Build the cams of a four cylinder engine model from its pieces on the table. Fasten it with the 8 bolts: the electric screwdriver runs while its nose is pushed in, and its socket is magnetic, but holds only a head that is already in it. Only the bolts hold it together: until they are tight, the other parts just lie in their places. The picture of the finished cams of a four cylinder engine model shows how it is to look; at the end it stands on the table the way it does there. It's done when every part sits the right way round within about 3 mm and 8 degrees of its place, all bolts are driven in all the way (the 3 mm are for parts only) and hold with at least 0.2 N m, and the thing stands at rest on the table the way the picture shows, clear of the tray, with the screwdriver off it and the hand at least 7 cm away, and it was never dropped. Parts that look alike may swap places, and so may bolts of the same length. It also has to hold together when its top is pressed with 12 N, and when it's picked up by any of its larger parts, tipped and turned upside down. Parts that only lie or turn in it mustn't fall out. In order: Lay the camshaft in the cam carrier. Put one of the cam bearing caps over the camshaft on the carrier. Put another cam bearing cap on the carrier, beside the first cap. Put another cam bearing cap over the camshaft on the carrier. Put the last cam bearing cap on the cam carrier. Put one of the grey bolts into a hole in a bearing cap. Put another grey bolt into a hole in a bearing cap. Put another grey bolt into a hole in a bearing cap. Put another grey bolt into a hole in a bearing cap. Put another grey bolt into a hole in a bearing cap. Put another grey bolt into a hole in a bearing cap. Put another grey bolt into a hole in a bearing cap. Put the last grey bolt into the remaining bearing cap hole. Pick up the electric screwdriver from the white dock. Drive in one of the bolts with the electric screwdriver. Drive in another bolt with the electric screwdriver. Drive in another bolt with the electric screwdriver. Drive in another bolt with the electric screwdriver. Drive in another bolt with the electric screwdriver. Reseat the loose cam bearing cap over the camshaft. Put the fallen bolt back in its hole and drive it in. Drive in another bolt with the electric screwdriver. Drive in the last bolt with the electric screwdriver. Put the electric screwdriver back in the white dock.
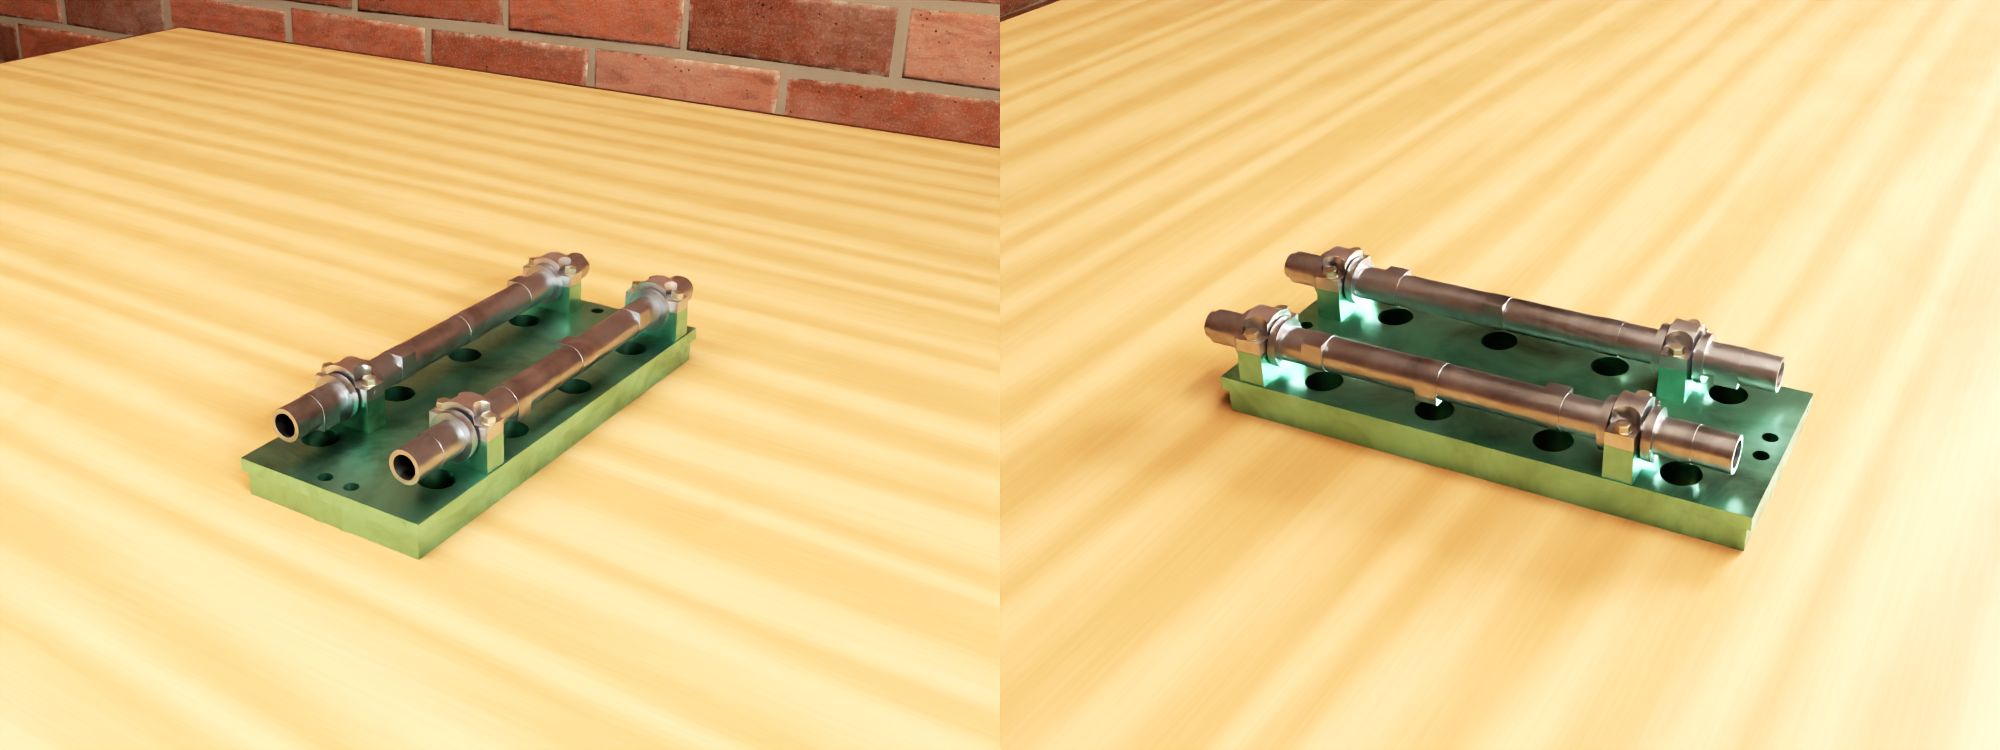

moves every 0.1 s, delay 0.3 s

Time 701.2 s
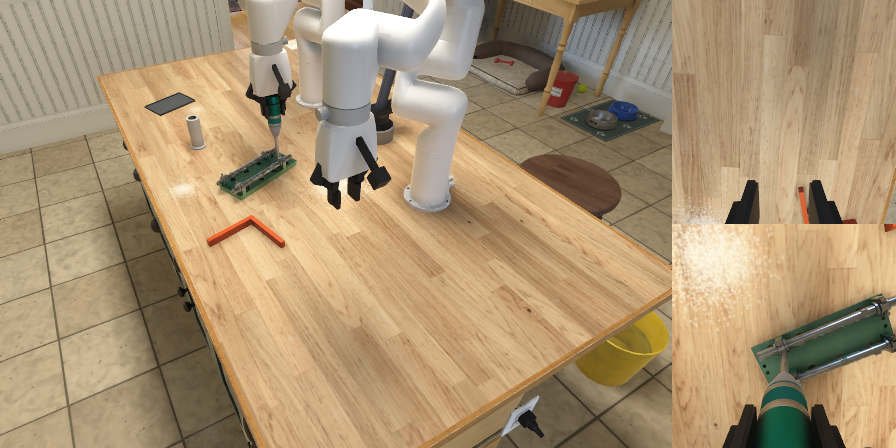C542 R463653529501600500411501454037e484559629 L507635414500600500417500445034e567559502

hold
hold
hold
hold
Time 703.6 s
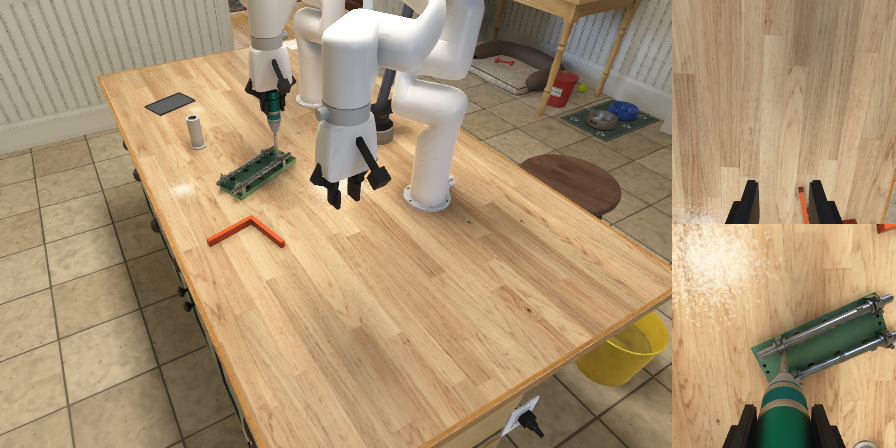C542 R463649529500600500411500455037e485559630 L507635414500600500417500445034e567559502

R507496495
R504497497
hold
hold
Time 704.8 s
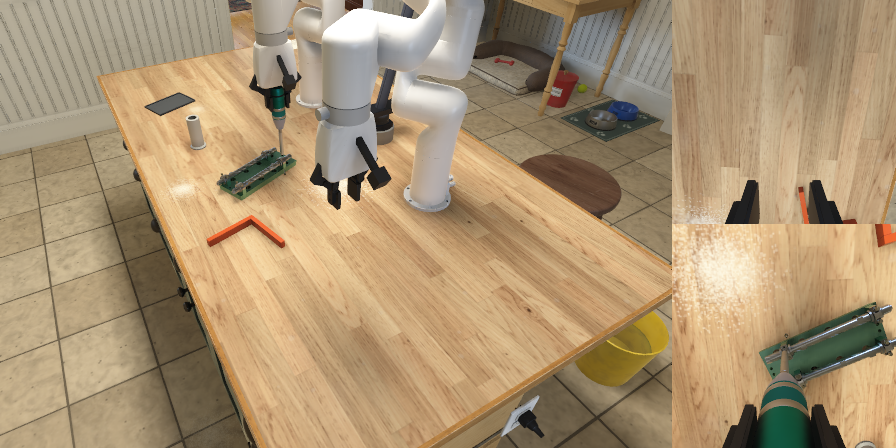C542 R467646526501600501411501455037e484559628 L507635414500600500417500445034e567559502

hold
hold
hold
hold
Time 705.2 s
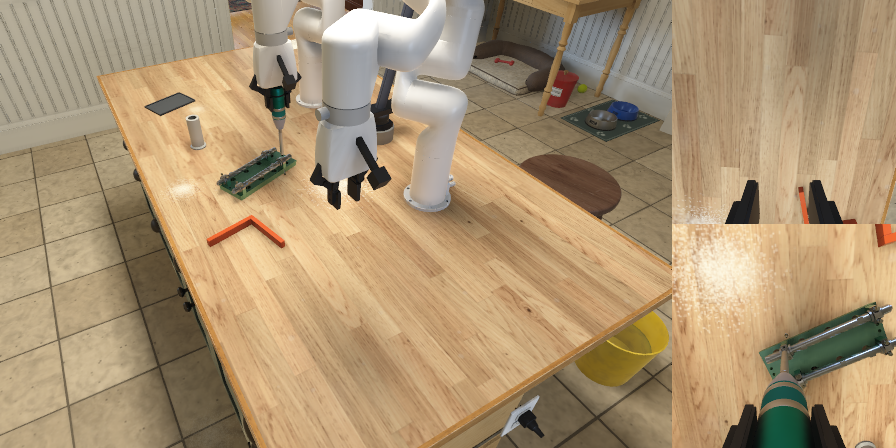C542 R467646526501600501411501455037e484559628 L507635414500600500417500445034e567559502

hold
hold
hold
hold
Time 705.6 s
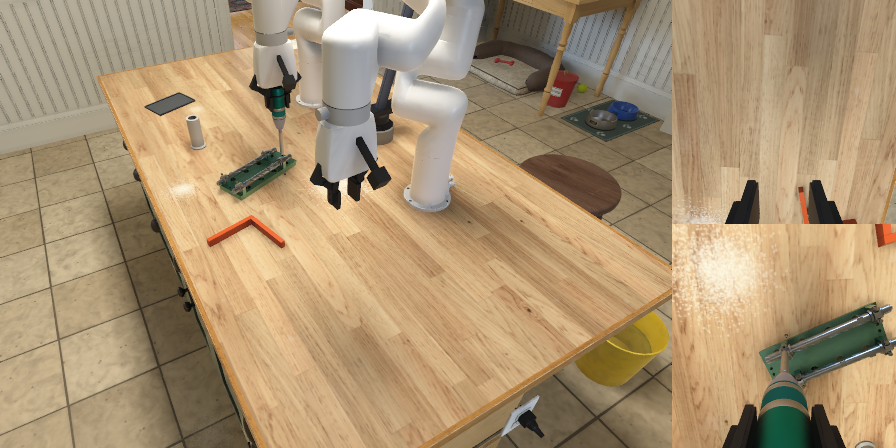C542 R467646526501600500411501455037e484559628 L507635414500600500417500445034e567559502

hold
hold
hold
hold
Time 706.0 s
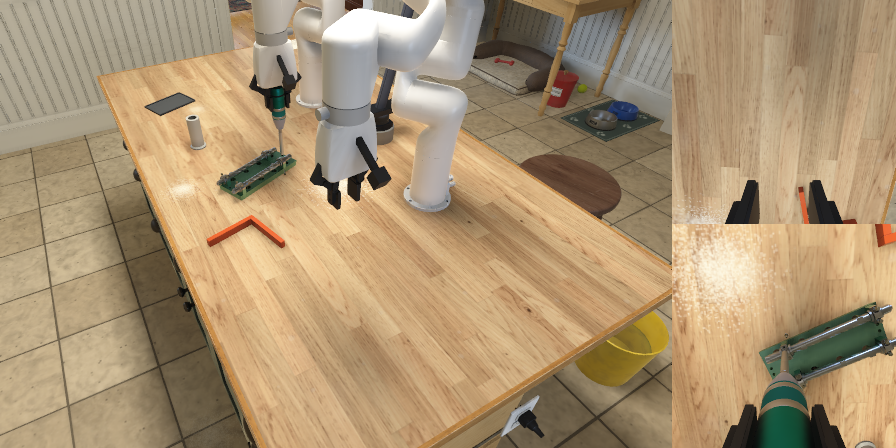C542 R467646526501600500411501455037e484559628 L507635414500600500417500445034e567559502

hold
hold
hold
hold
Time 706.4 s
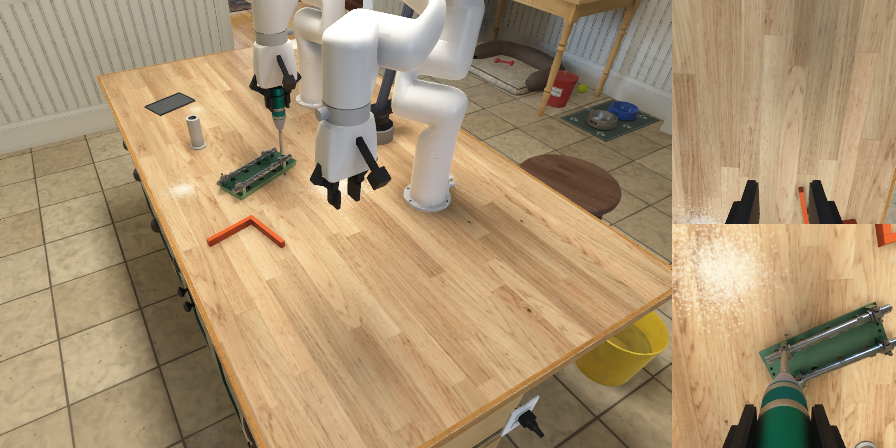C542 R467646526501600501411501455037e484559628 L507635414500600500417500445034e567559502

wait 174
R499499498
R496499494
R491499489
R484499481
R479499474
R477499470
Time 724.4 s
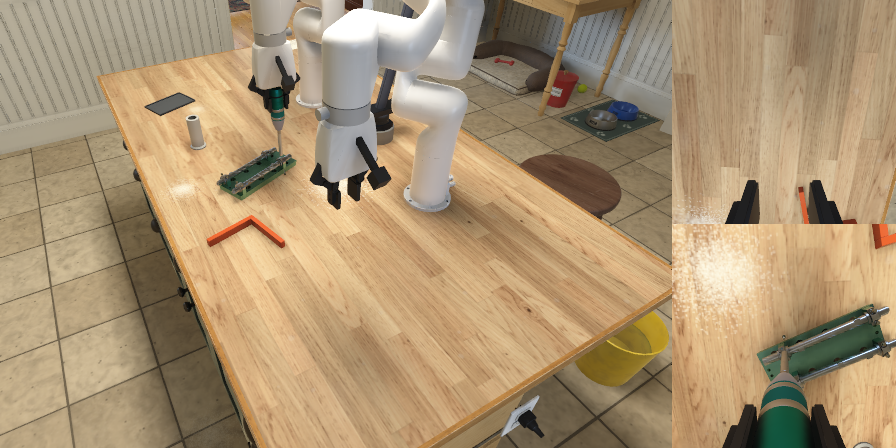C542 R466646525501600501411501454037e484559627 L507635414500600500417500445034e567559502

R476499469
R474499469
R474499470
R477499470
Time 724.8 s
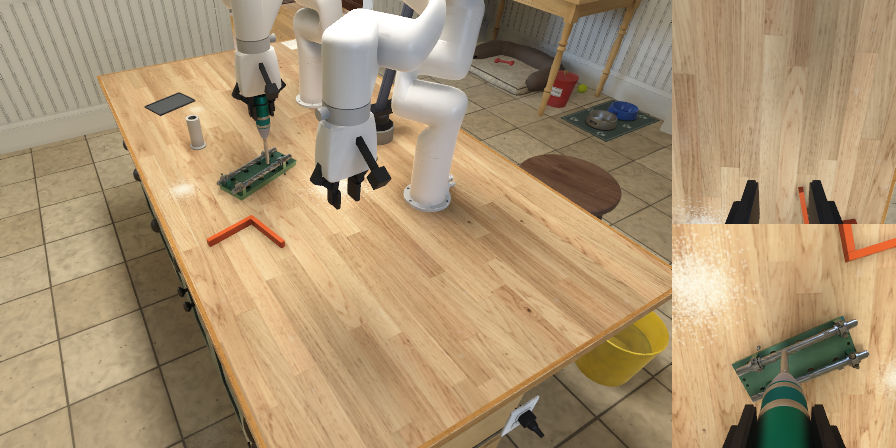C542 R457646513501600501411501454037e474562618 L507635414500600500417500445034e567559502

R482498474
R485498480
R490498487
hold
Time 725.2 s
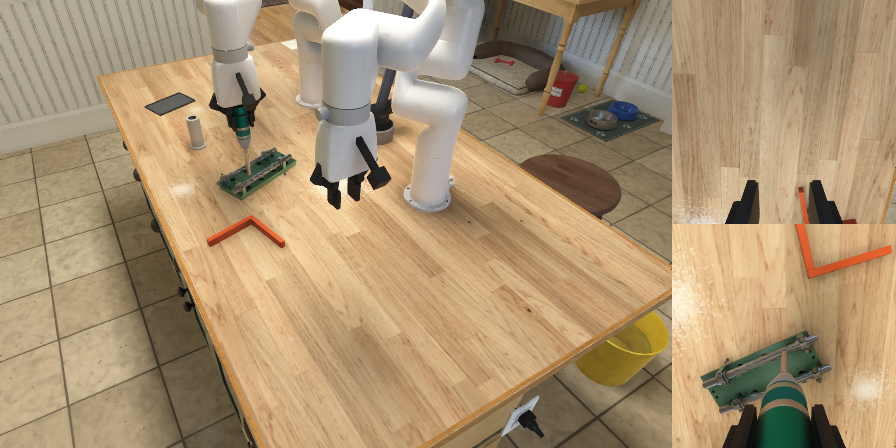C542 R446646501501600501411501454037e465569606 L507635414500600500417500445034e567559502

hold
R500499500
hold
hold
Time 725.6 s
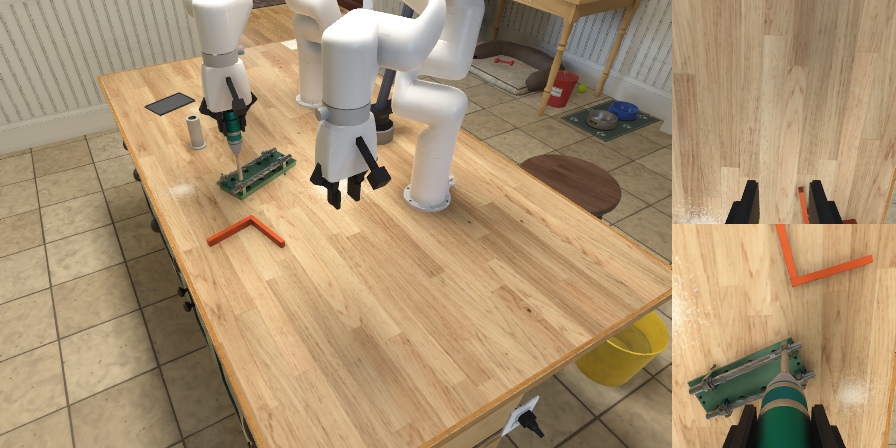C542 R442646496501600501411501455037e462574600 L507635414500600500417500445034e567559502

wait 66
R500499499
R500500498
R501502497
R501503497
R501503498
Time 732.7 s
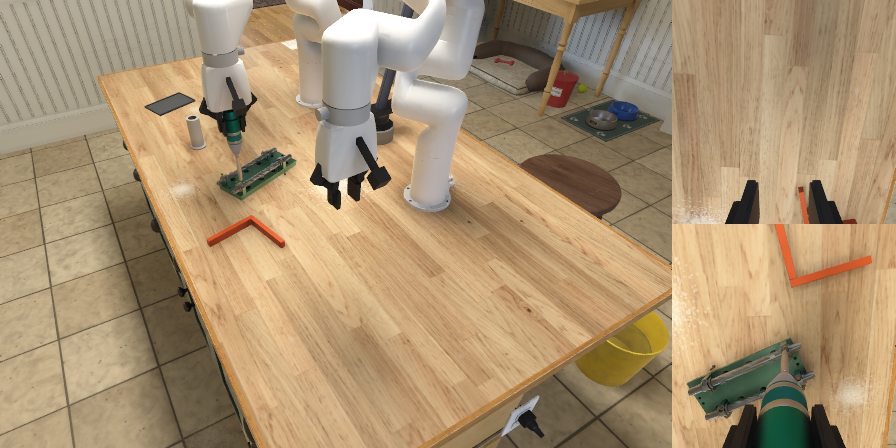C542 R442646496501600500411501455037e462574600 L507635414500600500417500445034e567559502

R500503499
R500504500
R500504500
R500503501
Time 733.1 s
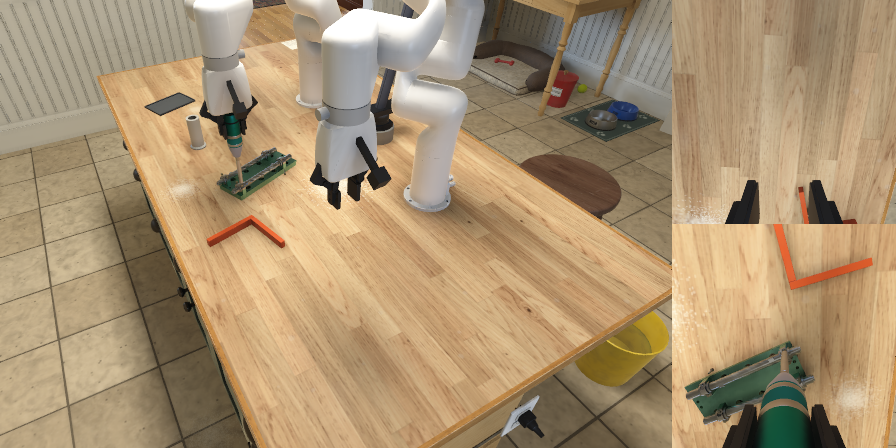C542 R443648495501600500411501455037e461575599 L507635414500600500417500445034e567559502

R501502501
R501503502
R501505502
R501506503
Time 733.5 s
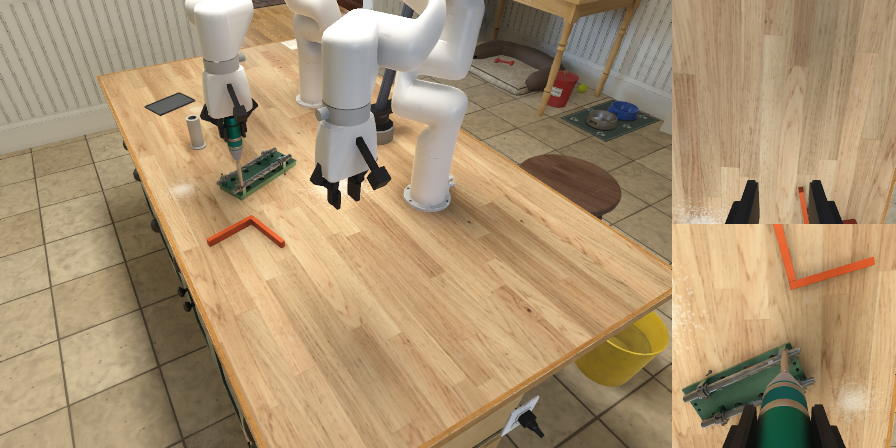C542 R443650495501600500411501455037e461575599 L507635414500600500417500445034e567559502

R501506503
R501506502
R500507502
R499507503
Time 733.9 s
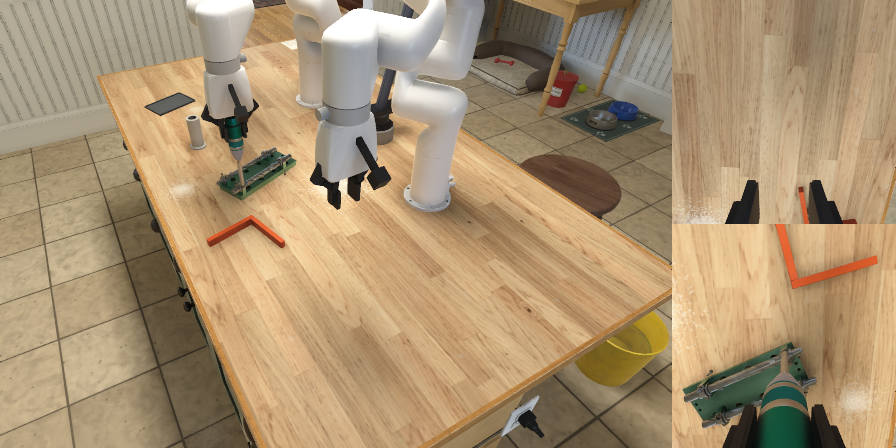C542 R443650496501600500411501454037e461574600 L507635414500600500417500445034e567559502

R499507504
R499507504
R499508504
hold
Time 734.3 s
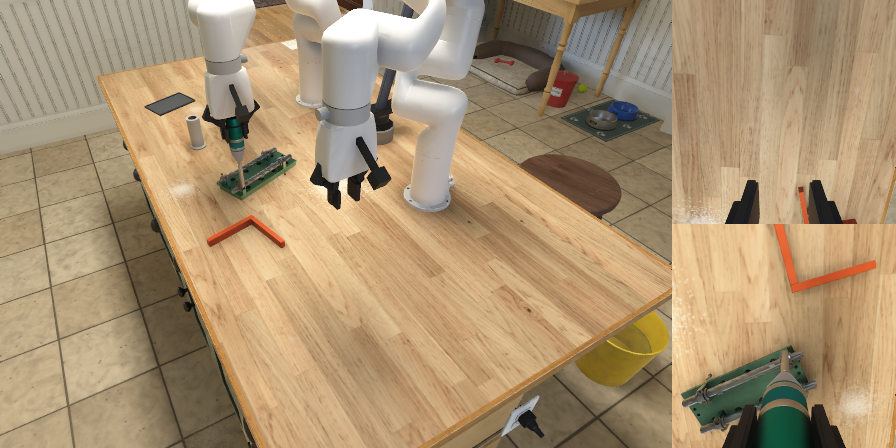C542 R444651495501600498411500454037e462574601 L507635414500600500417500445034e567559502

hold
hold
hold
R499508504
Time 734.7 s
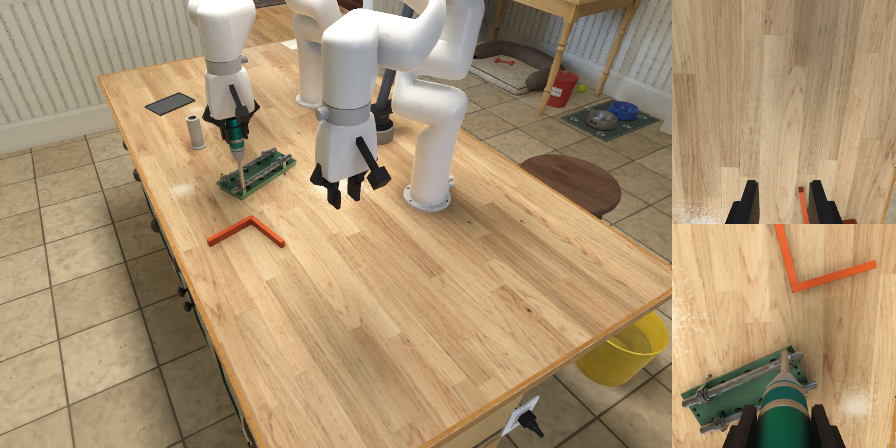C542 R444651495501600498411500454037e462574601 L507635414500600500417500445034e567559502

hold
hold
hold
hold
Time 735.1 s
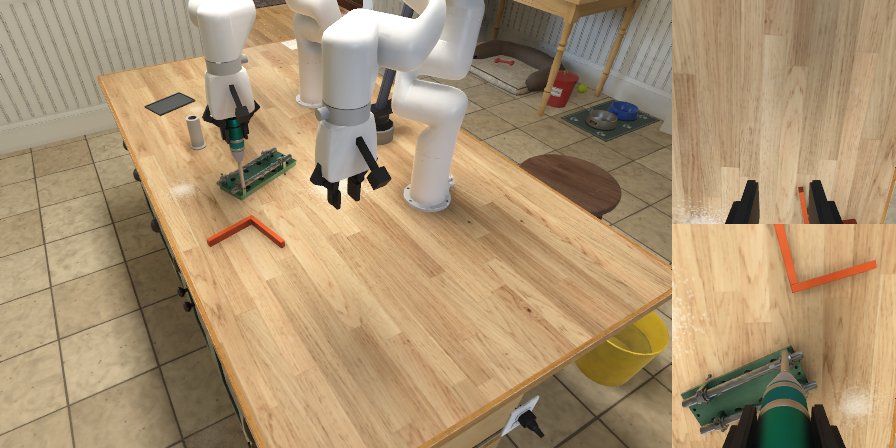C542 R444651495501600498411500454037e462574601 L507635414500600500417500445034e567559502

R499508504
hold
hold
hold
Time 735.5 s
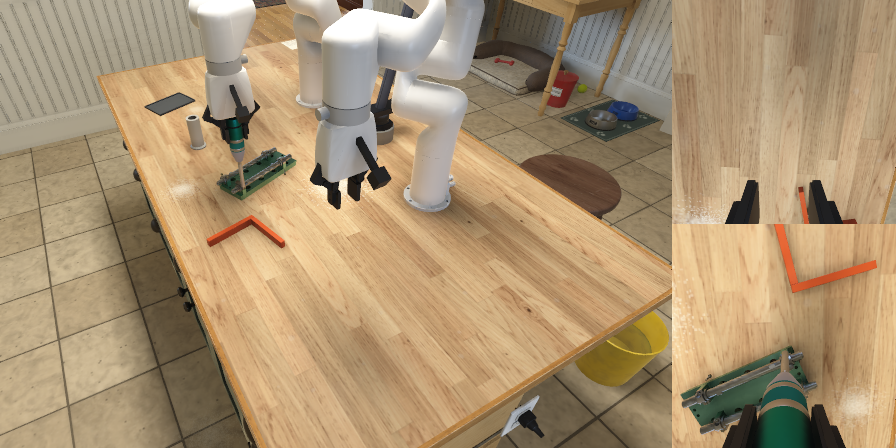C542 R444651495501600498411500454037e462574601 L507635414500600500417500445034e567559502

hold
R499509504
hold
hold
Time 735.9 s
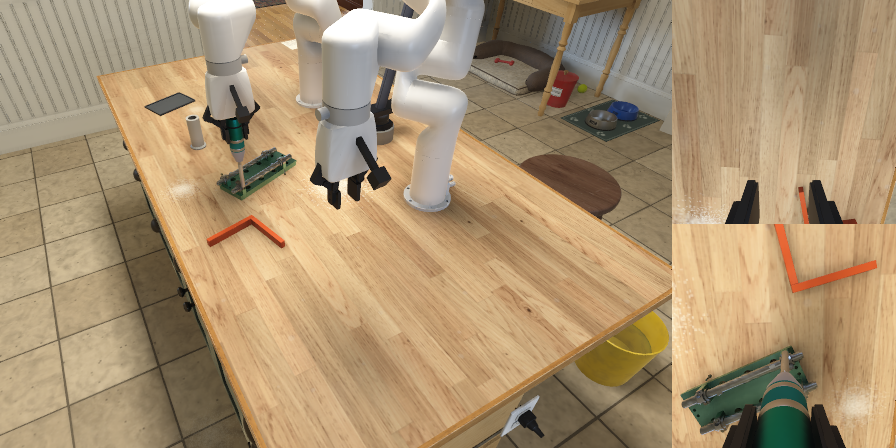C542 R444651495501600498411500454037e462574601 L507635414500600500417500445034e567559502

hold
R498508504
hold
hold
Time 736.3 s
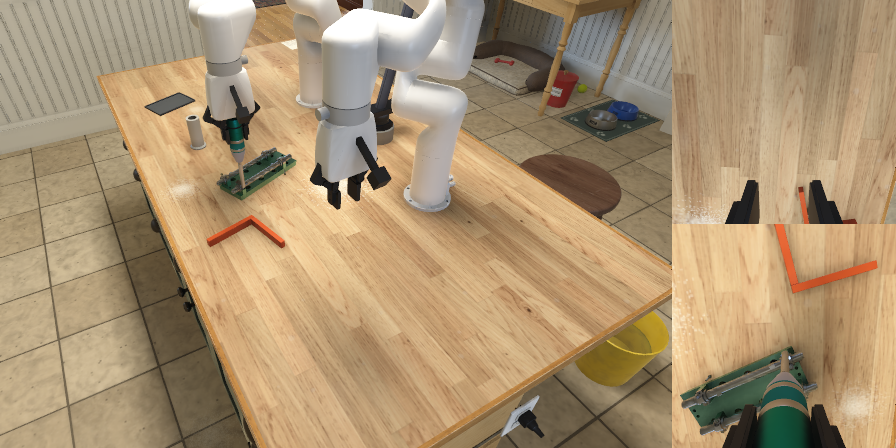C542 R444651495501600498411500454037e462574600 L507635414500600500417500445034e567559502

hold
R498509504
hold
hold
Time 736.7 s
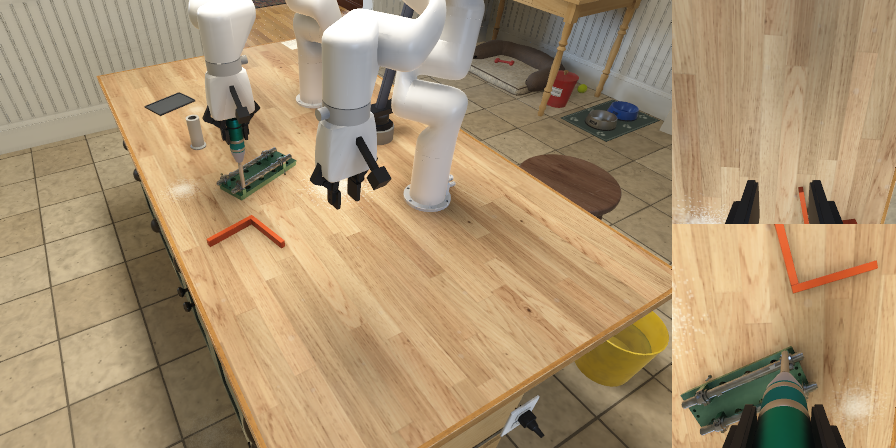C542 R444651495501600498411500454037e462574600 L507635414500600500417500445034e567559502

hold
hold
R498509504
hold
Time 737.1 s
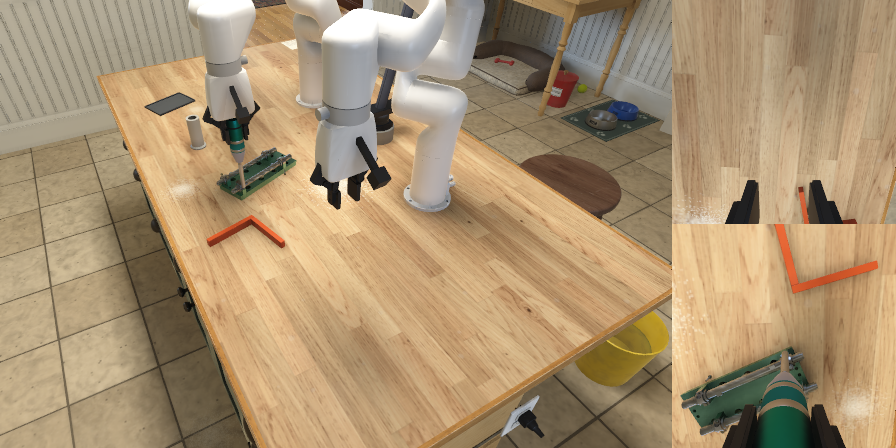C542 R444652495501600498411500454037e461574600 L507635414500600500417500445034e567559502

hold
hold
hold
Re495503498
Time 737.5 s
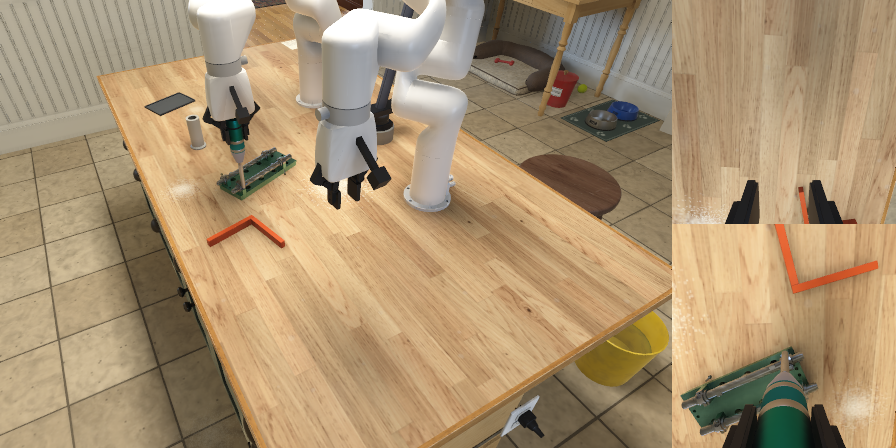C542 R444652495501600498411500454037e461574600 L507635414500600500417500445034e567559502

R498510504
hold
hold
hold
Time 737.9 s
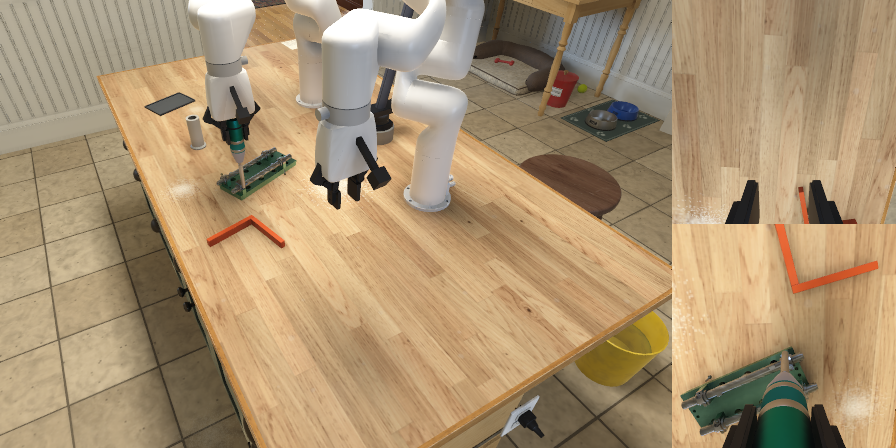C542 R444652495501600498411500454037e461574600 L507635414500600500417500445034e567559502

hold
hold
hold
R497510505
hold
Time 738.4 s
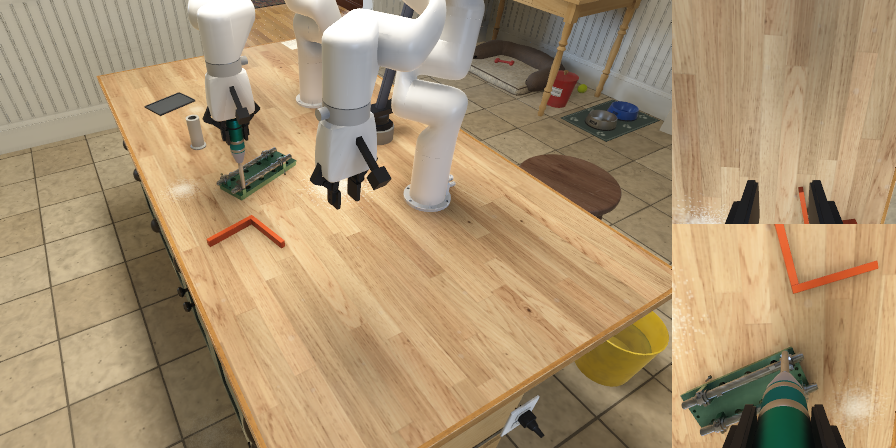C542 R444652495501600498411500454037e460574600 L507635414500600500417500445034e567559502

R498510505503500501500
R498510504
hold
hold
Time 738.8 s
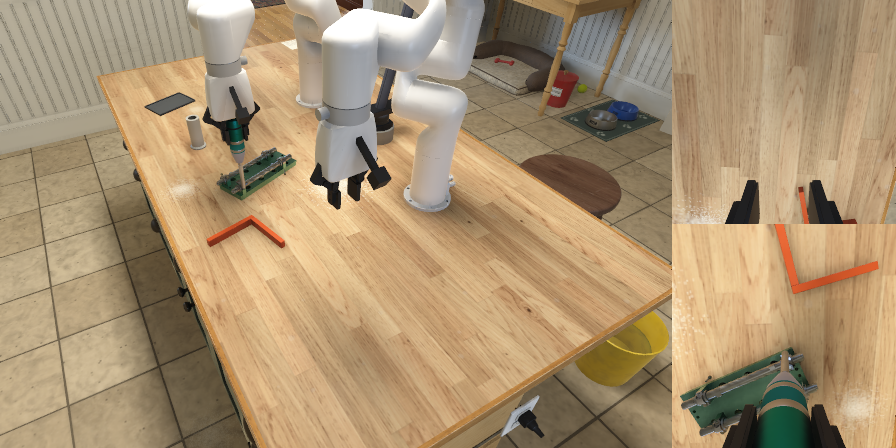C542 R444652495502600498411500454037e460574600 L507635414500600500417500445034e567559502

R497510505
hold
hold
hold
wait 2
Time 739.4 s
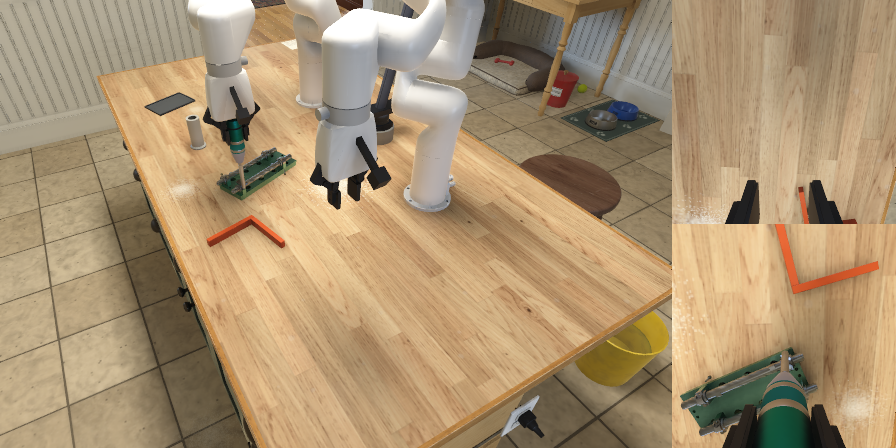C542 R444652495501600498411500454037e460574600 L507635414500600500417500445034e567559502

hold
hold
hold
hold
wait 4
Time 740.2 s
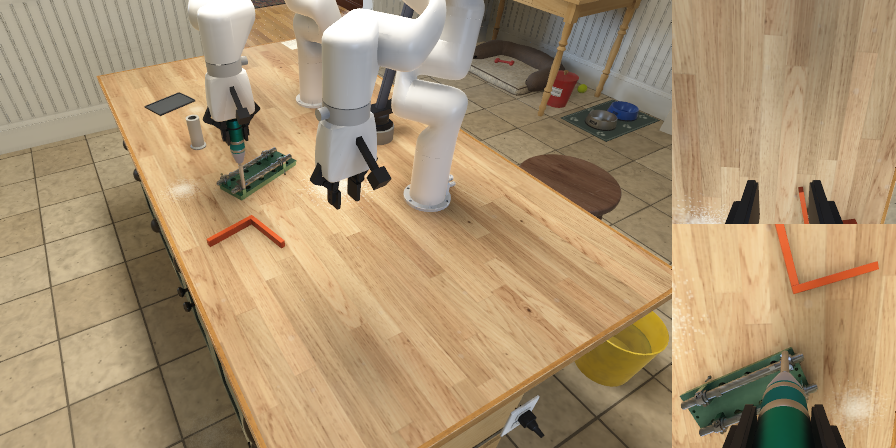C542 R444652495501600498411500454037e460574600 L507635414500600500417500445034e567559502

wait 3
R498508503
R499505501
R499503500
R499502501
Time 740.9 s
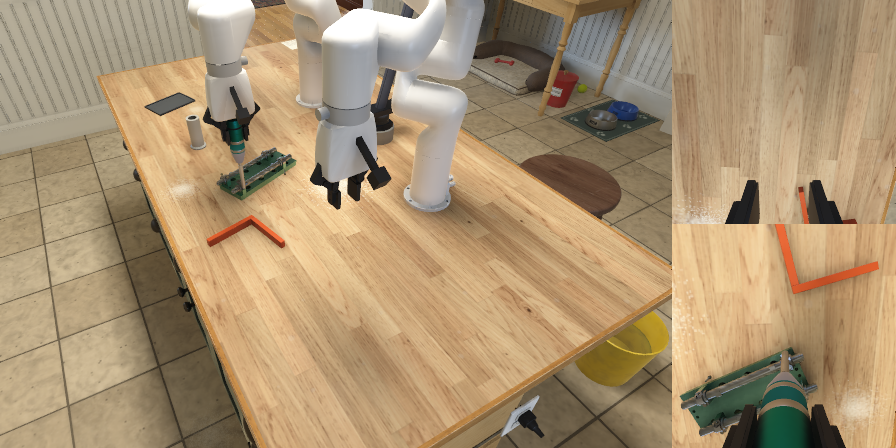C542 R444652495501600498411500454037e460574600 L507635414500600500417500445034e567559502

R499501501
R499501501
R499501501
R499500501
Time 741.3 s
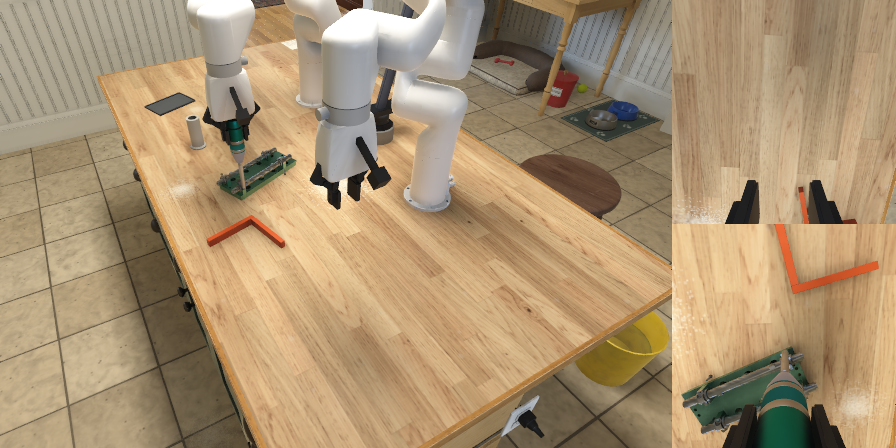C542 R444651494501600500411501454037e460575599 L507635414500600500417500445034e567559502

R499499501
R499498501
R499497501
R500495501
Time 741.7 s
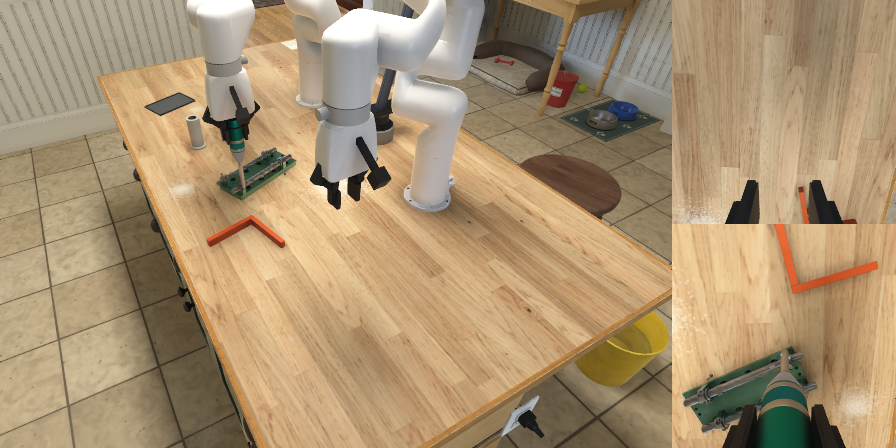C542 R444651494501600500411501454037e460575599 L507635414500600500417500445034e567559502

R500493501
R501491500
R500491501
R498492503500500500500
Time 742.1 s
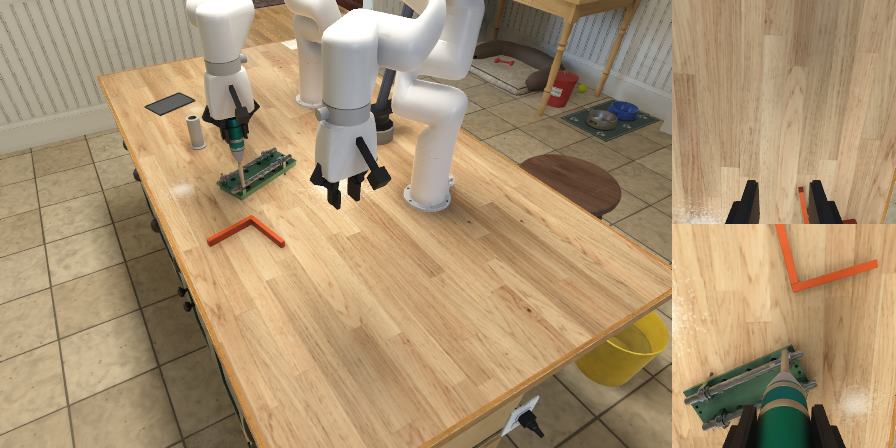C542 R444650494501600500411501454037e461575599 L507635414500600500417500445034e567559502

R497493504501500500500
R497494504
R498495503501500500500
hold
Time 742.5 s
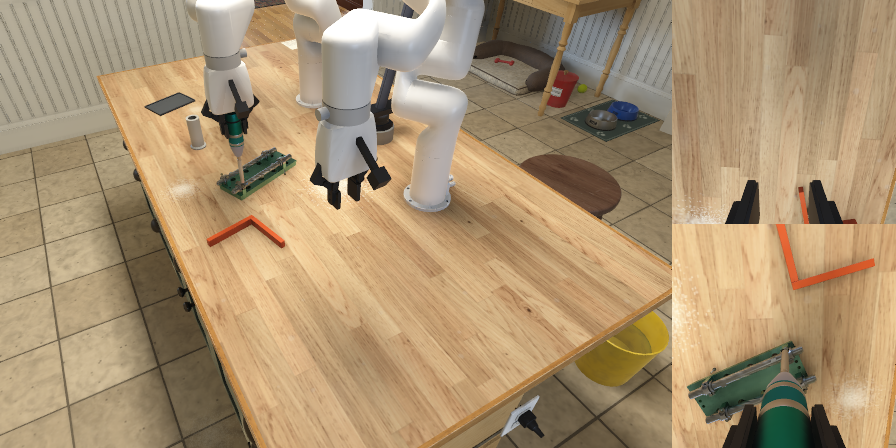C542 R443647495500600501411501454037e461574600 L507635414500600500417500445034e567559502

hold
hold
hold
hold
